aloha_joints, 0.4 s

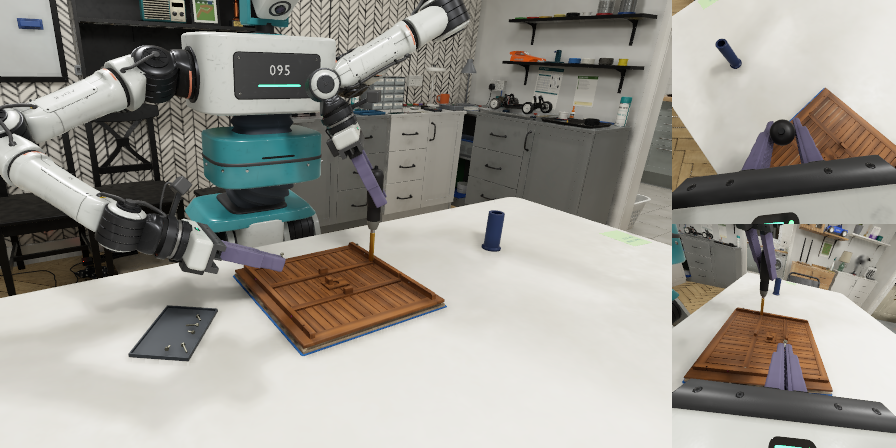R joints 46 66 -71 100 -36 48 -99, 422 -135 104, 8 92 -39, 100 -5 7, 2. L joints 118 13 -114 126 -86 89 -19, 354 137 171, 28 41 -87, 82 -57 -1, 34. Torso joints 337. Base. Camera 1107 -431 457, -80 49 -35, 51 86 3
[2.053, 0.228, -1.994, 2.198, -1.509, 1.554, -0.327, 0.27, 0.795, 1.146, -1.231, 1.739, -0.632, 0.830, -1.719, 0.01, 0.337, 0.000, 0.000, 0.000]

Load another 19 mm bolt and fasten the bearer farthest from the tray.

[2.044, 0.229, -2.005, 2.204, -1.526, 1.542, -0.318, 0.00, 0.776, 1.128, -1.225, 1.730, -0.582, 0.824, -1.691, 0.00, 0.337, 0.000, 0.000, 0.000]
